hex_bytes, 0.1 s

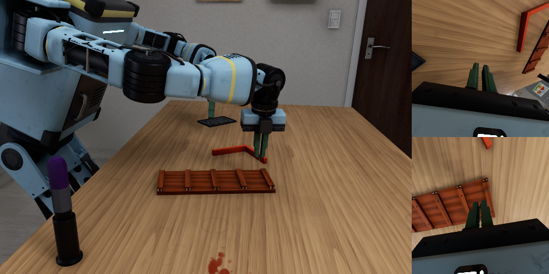R 153 347 895, -1 99 11, 100 0 5, 6. L 25 354 1298, -5 87 -50, -10 -50 -86, 9. Base. Camera 431, 0 32 95, 100 -1 0

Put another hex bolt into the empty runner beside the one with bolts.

75A84D8228077A2801FFF7FC7407B584D7F3611E9C800800800
